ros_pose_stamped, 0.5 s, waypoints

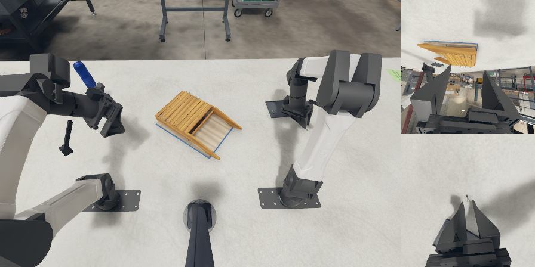R 343 -442 787, -22 -28 -94, -70 71 -5, 20. L 247 256 940, 45 -48 -75, 75 66 3, 70. Camera -90 -1 1392, 55 -1 -84, -2 -100 0
right_pose: {position: {x: 0.3429, y: -0.4423, z: 0.7865}, orientation: {x: 0.371, y: -0.911, z: 0.089, w: 0.156}}
right_gripper: {position: 0.0197}
left_pose: {position: {x: 0.2466, y: 0.2559, z: 0.9401}, orientation: {x: 0.392, y: 0.850, z: -0.133, w: 0.325}}
left_gripper: {position: 0.0699}

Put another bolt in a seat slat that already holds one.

right_pose: {position: {x: 0.3442, y: -0.4444, z: 0.7851}, orientation: {x: 0.394, y: -0.899, z: 0.090, w: 0.165}}
left_pose: {position: {x: 0.2469, y: 0.2560, z: 0.9403}, orientation: {x: 0.393, y: 0.850, z: -0.133, w: 0.325}}
